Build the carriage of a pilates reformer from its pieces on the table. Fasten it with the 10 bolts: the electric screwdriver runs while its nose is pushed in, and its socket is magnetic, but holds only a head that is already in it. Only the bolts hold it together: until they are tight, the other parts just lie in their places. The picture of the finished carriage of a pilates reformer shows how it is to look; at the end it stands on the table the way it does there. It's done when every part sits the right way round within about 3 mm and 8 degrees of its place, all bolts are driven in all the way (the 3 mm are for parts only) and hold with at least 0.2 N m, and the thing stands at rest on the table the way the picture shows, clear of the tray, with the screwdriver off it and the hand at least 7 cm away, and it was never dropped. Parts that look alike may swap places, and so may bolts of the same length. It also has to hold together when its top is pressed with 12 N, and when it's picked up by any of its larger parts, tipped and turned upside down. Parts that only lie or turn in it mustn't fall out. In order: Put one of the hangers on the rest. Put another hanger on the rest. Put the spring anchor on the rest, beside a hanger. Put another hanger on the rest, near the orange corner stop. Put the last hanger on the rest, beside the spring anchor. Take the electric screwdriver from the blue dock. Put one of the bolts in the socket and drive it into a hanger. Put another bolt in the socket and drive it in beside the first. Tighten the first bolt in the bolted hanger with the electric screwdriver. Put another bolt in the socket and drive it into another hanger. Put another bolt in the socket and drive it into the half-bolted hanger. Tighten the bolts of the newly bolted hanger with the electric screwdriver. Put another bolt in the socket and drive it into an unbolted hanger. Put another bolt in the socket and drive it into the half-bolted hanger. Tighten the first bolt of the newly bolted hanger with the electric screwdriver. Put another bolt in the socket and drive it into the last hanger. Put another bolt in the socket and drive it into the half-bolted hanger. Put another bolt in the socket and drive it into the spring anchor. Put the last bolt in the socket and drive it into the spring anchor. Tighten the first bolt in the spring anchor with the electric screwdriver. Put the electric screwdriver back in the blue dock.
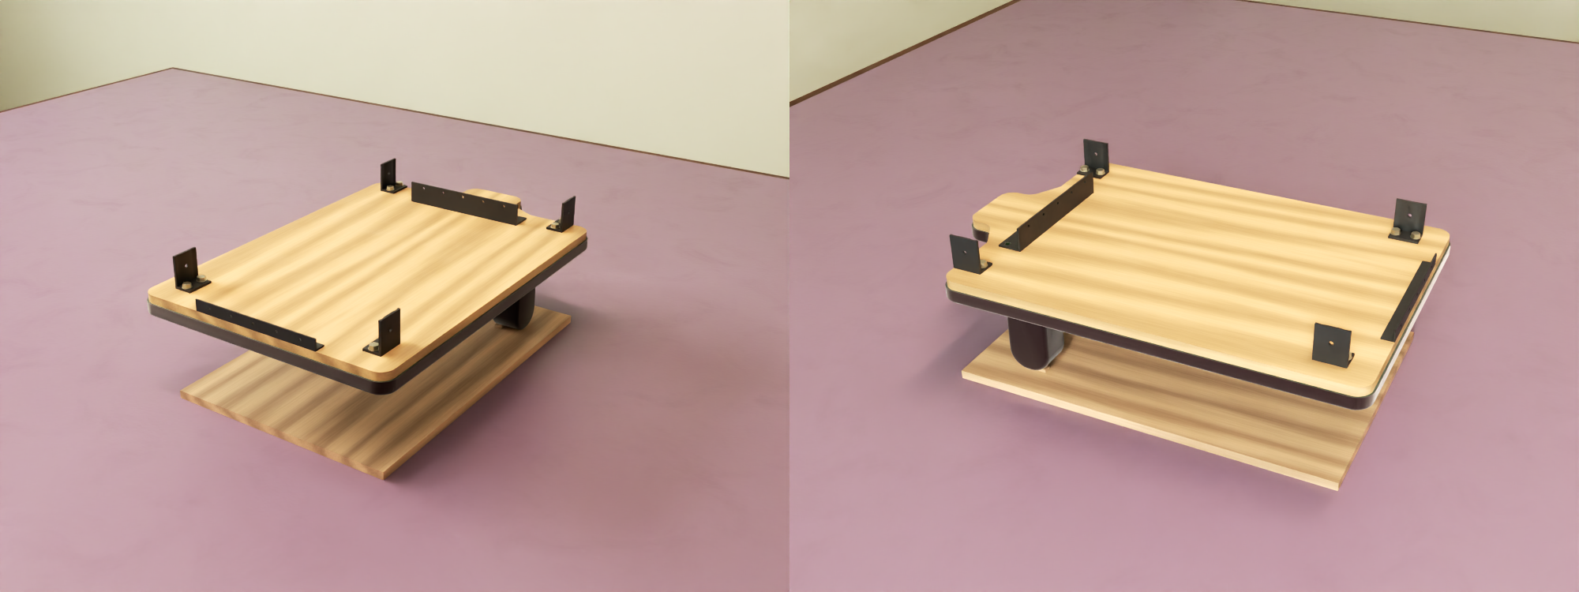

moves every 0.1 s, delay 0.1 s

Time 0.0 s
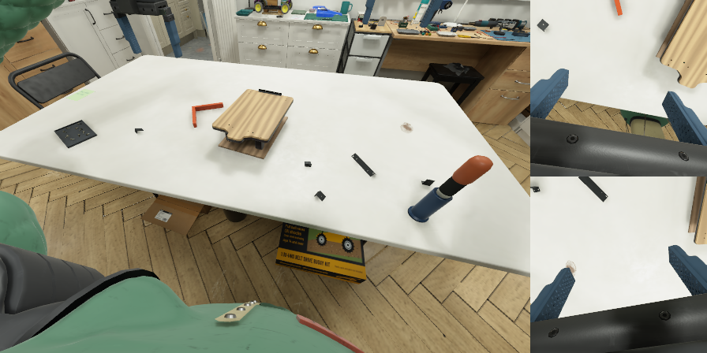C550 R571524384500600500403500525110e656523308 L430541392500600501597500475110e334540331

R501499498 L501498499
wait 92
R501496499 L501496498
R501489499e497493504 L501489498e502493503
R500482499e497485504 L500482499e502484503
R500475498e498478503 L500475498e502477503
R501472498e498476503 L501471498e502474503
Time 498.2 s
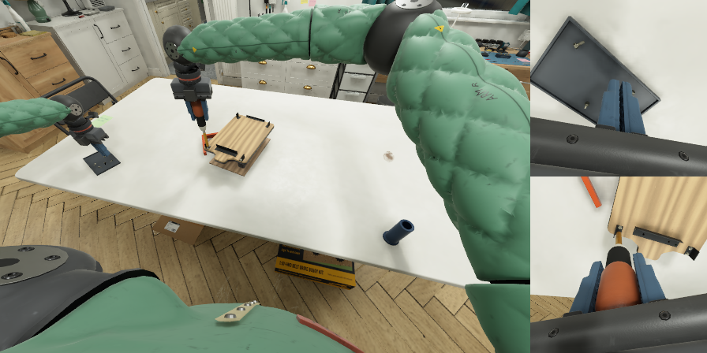C550 R443593398498600499600502506034e562521350 L330640404503600500599498485002e312544284

L550483495499479491500
L553484494498477490500
L555482495497477489500
L555482495496477489500
L555483494496477489500
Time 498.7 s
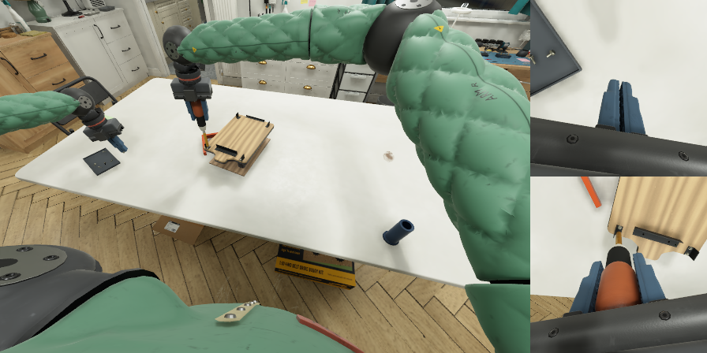C550 R443593398498600499600502506034e562521350 L356632401519598502595482524002e312542283

R501495499 L556484493495478488500
R501491498 L555483495494478488500
R503484498500499501500 L555483496493478489500
R506478498500496502500 L557485496492478489500
R512475498500491505500 L557485495491479489500
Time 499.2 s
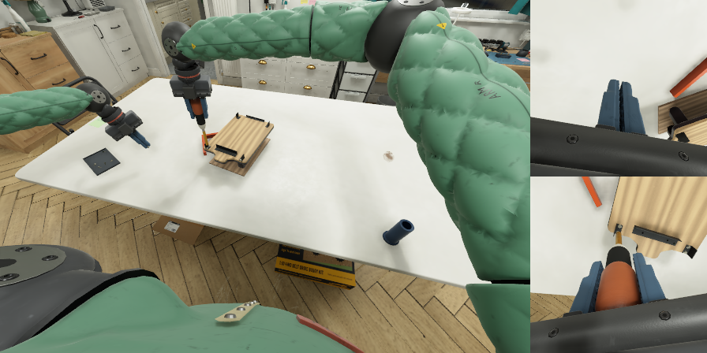C550 R444590398498600499600502507034e562520350 L385624399537593503572469562002e312544285

R518473498501486508500 L557483496491479488500
R525474498502481510500 L555483496490480488500
R530475497502475513500 L555484495489480488500
R533477497503472514500 L552484495490482489500
R534478498505471515500 L550483496489483490500
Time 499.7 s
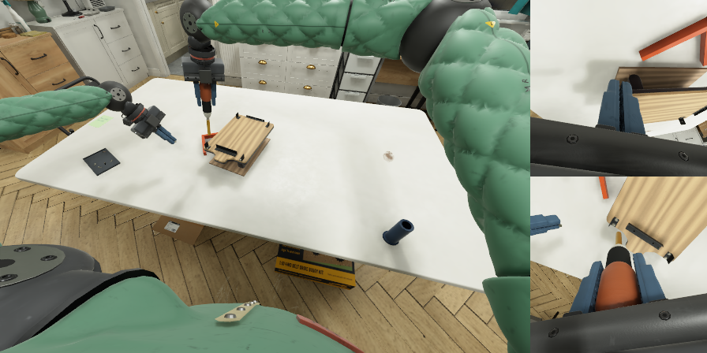C550 R453578397483598498592517536034e581521349 L414617397553584505536472589002e314551291

R532479497507473515500 L546484497489484490500e508518519
R531480498508475515500 L541487497490486491500
R528483498508477513500 L537488496491488492500
R523488497507481511500 L533489495491489493500
R513494498505486508500 L528490496492491493500
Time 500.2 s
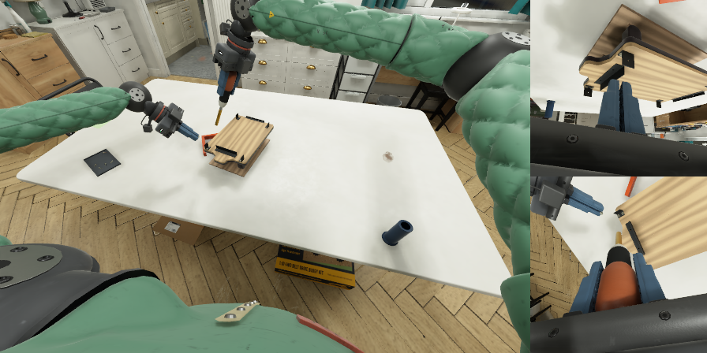C550 R470569397458591496557529577034e606534344 L438611395565575506506487599002e316559299

R504503498503491506500 L525492497494492494500
R497510498502495503500 L520493497495494496500
R494514498 L514494498497496497500
R493512497501499501500 L507495499498498498500
R494509497 L504497498
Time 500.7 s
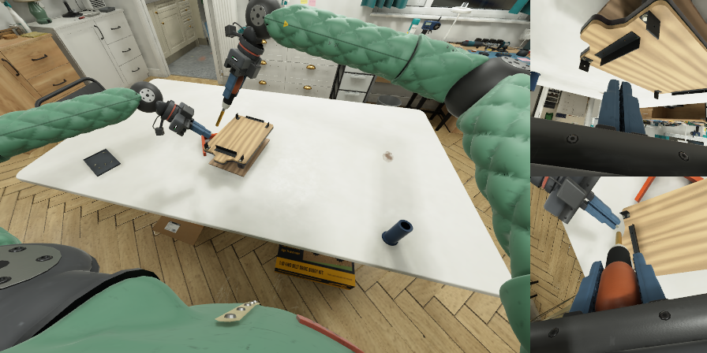C550 R471571396451587495542529586034e610542343 L449608394571570507492498600002e319564303

R498504498
hold
R501498498
hold
hold
hold
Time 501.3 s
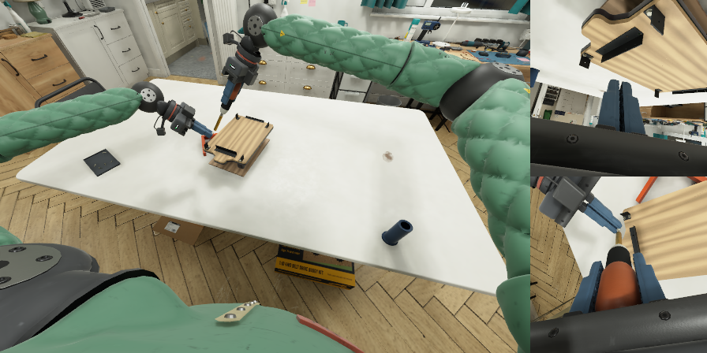C550 R469575396450587495541529586034e610544343 L450607394572569507491500600002e319564303

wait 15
R499498500
R496500501
R495501500
R497501498
R498500498
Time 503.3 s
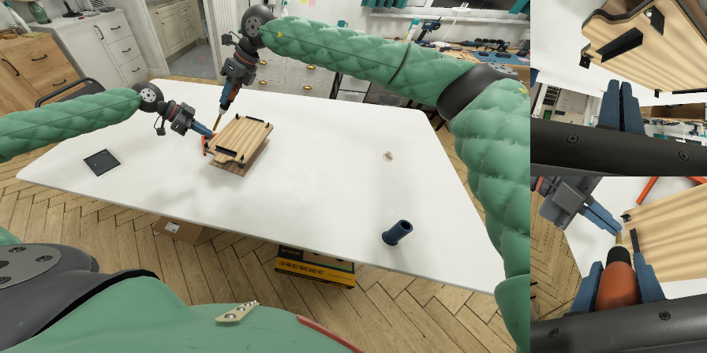C550 R468576396451587495541529586034e608544344 L450607394572569507491500600002e319564303

R499500498
R499500498
R499499498
R499498498 L500498499
R500498497
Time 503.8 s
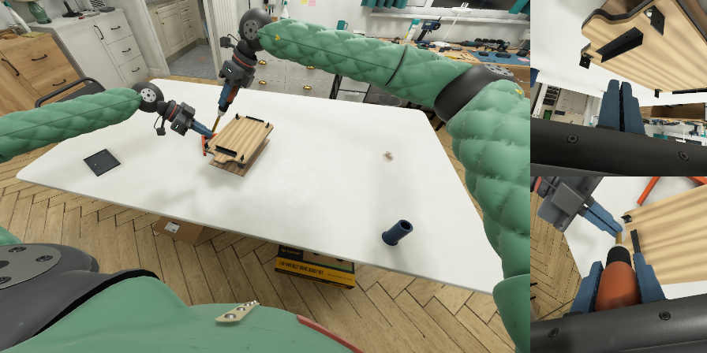C550 R467577396451587495541529586034e607545344 L450607394572569507491500600002e319564303

R502498497
R502499499
hold
R500498501
hold
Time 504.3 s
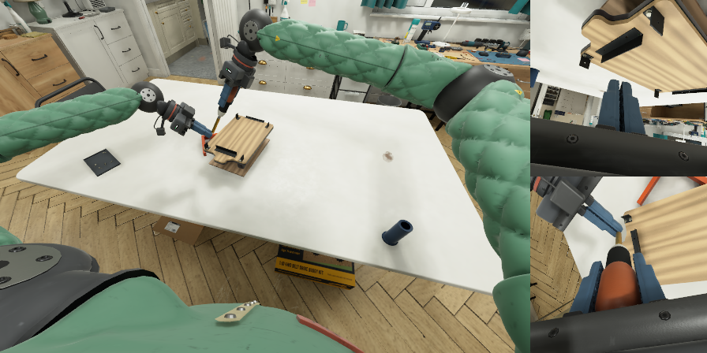C550 R467578396450587495541529586034e608545344 L450607394572569507491500600002e319564303

R500498498
R499500497
R498503498
R497504498
hold
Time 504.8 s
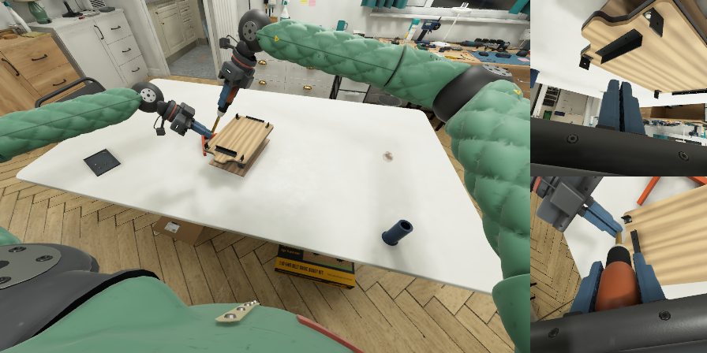C550 R466578396451587495541529586034e607545344 L450607394571570506491500600002e319564303

hold
hold
R500499498
R501497499
R502497499
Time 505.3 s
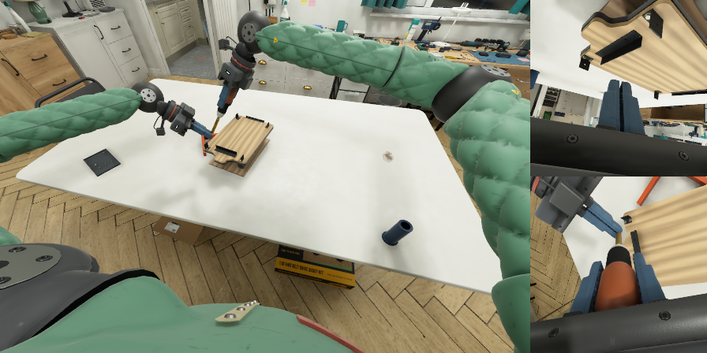C550 R466579396451587495541528586034e607545344 L450608394571570506491500600001e319564303

hold
hold
hold
hold
hold
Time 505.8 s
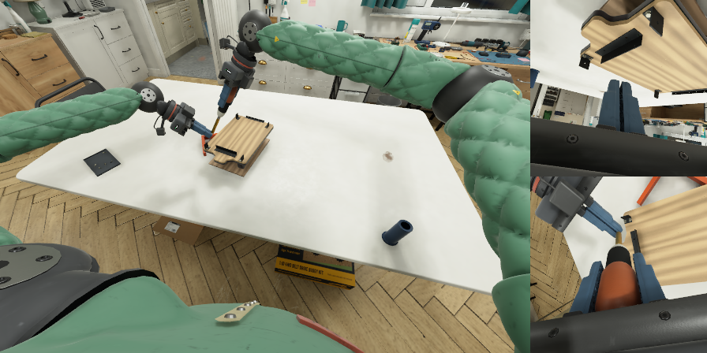C550 R466578396451587495541529586034e607545344 L450607394571570507491500600001e319564303

hold
hold
hold
hold
hold
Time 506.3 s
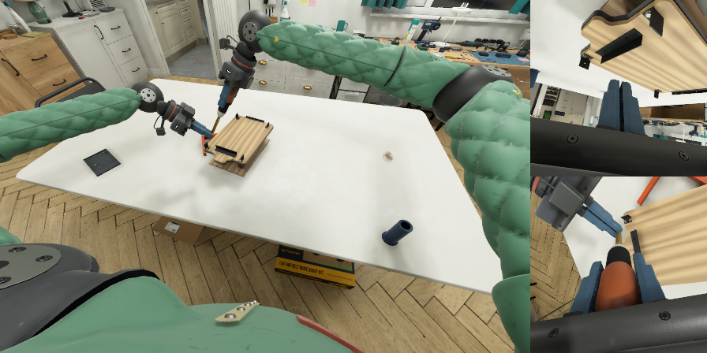C550 R466578396451587495541529586034e607545344 L450607394571570507491500600001e319564303

hold
hold
hold
hold
hold
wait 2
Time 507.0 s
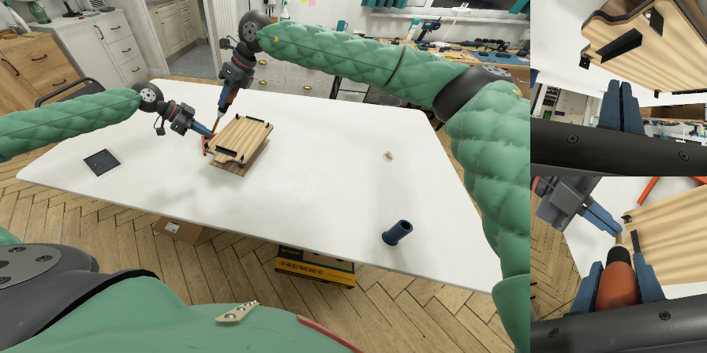C550 R466578396451587495541529586034e607545344 L450607394571570507491500600001e319564303

hold
hold
hold
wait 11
L502498498500500500515
L502498498500500500507
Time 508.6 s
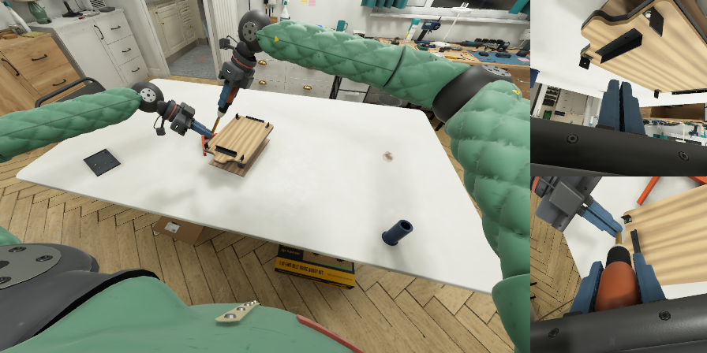C550 R466578396451587495541529586034e607545344 L450607394571570507491500600002e319564303

hold
hold
hold
hold
L500498499
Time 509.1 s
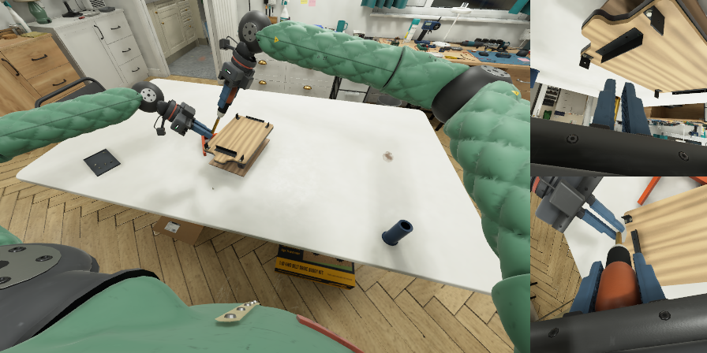C550 R466578396451587494541529586034e607546344 L450607394571570507491500600009e319564303

R502495499 L497498499501500500500
R504492500 L494497499
R508490503500500498500 L486498500503503502500
R513490508500500496500 L476499501507507504506
R518494516501500493500 L465501502511513506500
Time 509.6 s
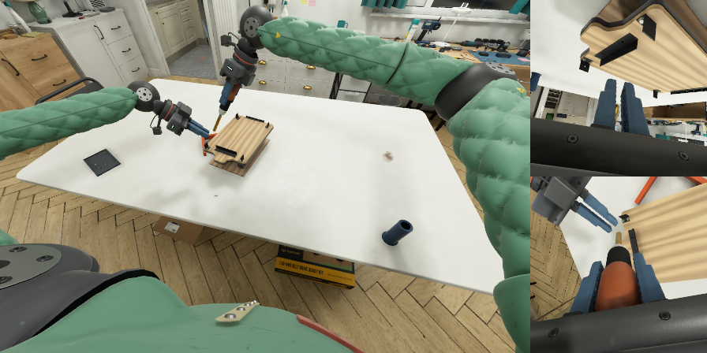C550 R468576397452588495542528586034e607544344 L446607394570571507494496600007e318562301

R524498524501500490500 L457503503515517508503
R528502531501500487500 L452505505517520510500
R531505536501500485500 L451507505518523511500
R533506538502500484500 L450509506519525511500
R534506539502500483500 L449510507518526511500
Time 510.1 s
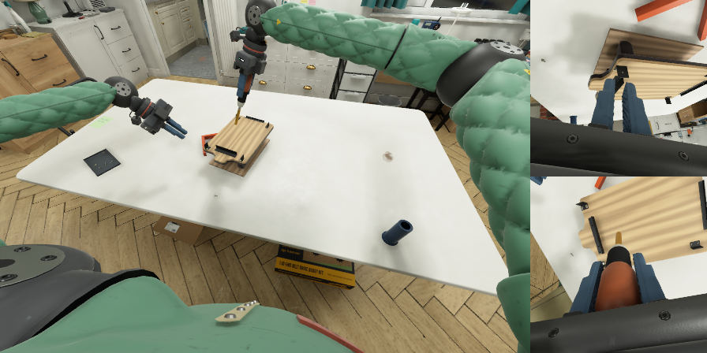C550 R482578413472596496546517587034e604536345 L421611397560579505532470590010e314553293

R531505536502500484500 L451510507516526511500
R529505533502500486500 L449510507516526512500
R524506527502500489500 L449509506515526511500
R520508521501500491500 L448508506514528511500
R513509514501500493500 L448508506513529511500
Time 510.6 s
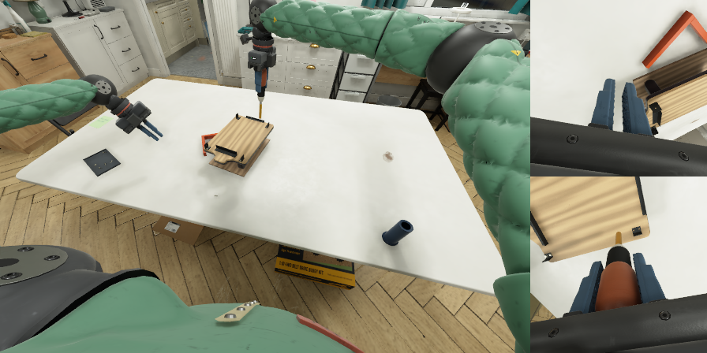C550 R497582431497600498549504587034e595529347 L394617402546589504575459552010e312547288

R508509508501500496500 L450509507512528511500
R505507504501500498500 L450509507511528511500e501511504
R503505500e489505503 L450507508510529511500
R501502499 L449507508509530510500
L449508508508530510500
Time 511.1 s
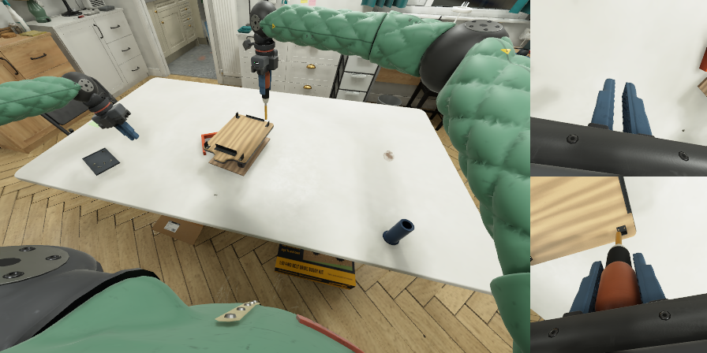C550 R500586435502600498549500587034e592529347 L369620406532595502595468503010e312545286

L451510506507529510500
L453509506507529510500
L456507506505527509500
R501497498 L459506506504526509500
L463505505503523508500
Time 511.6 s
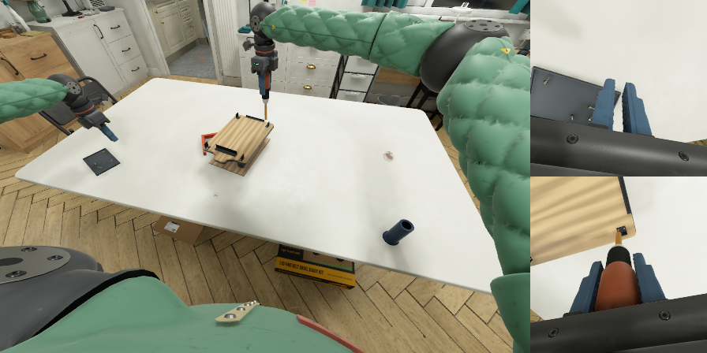C550 R500587435502600499549500587034e592529347 L340626411515599501583487446010e312546287

L465504503502522507500
L468503502501519507500
L470503503501518506500
L475505502501515505500
L480508501501512504500
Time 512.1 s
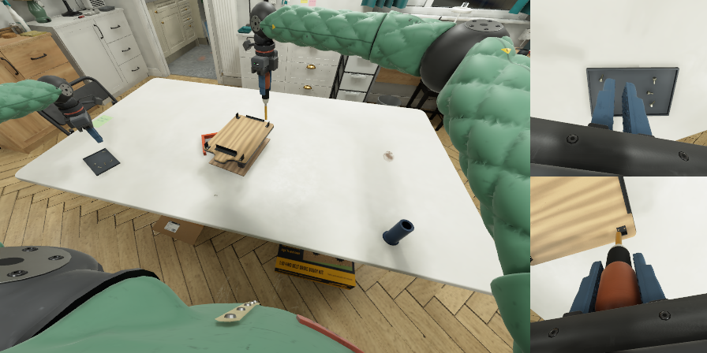C550 R500586435502600499549500587034e592529347 L322630413504600499558497419010e313548289

L486510501501509503500
L492511501501505502500
L497509500500502502500
L500506499500501501500
L501502499
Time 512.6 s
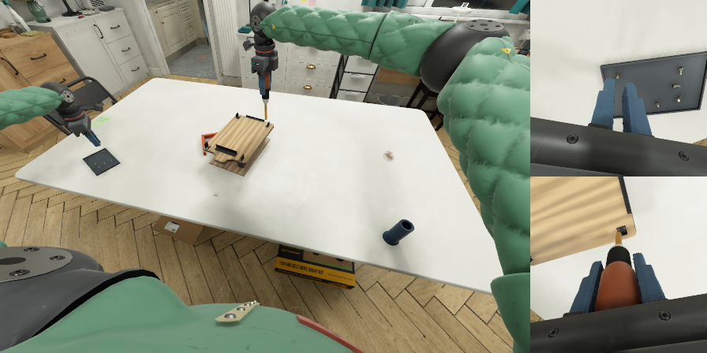C550 R500587435502600499549500587034e592529347 L317636414500600499548500412010e314551290

hold
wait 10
R501498498
R502502498
R502506498
R502508498
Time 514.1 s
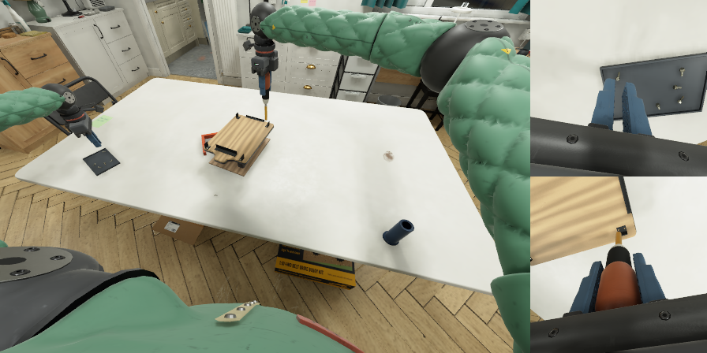C550 R500587434502600499549500587034e593529347 L317636414500600500548500412010e314551290

R501508498
R501507498
R502504498
R502502498
R501501498
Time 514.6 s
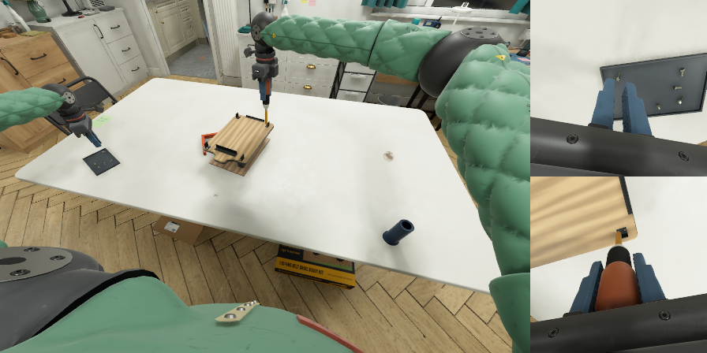C550 R501592434502600499549500587034e593532347 L317636414500600500548500412010e314551290

R500500499
hold
R500498498
R501498497
R502498497
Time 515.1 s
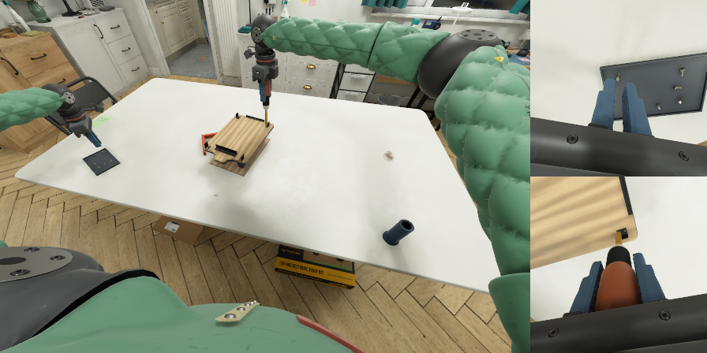C550 R501593434502600499549500587034e593532348 L317636414500600500548500412010e314551290

R503498499
R502498500
R501497500
R500497499
hold
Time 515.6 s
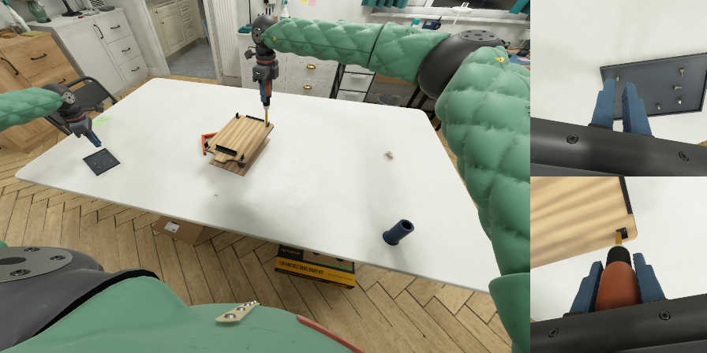C550 R501594434502600499549500587034e594532347 L317636414500600500548500412010e313551290

R502498498
R504498499
hold
R501498499
hold
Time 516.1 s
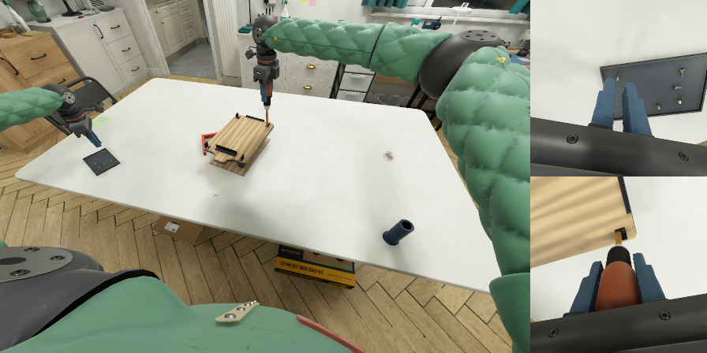C550 R502594434502600499549500587034e594532347 L317636414500600500548500412010e314551290

hold
hold
hold
hold
hold
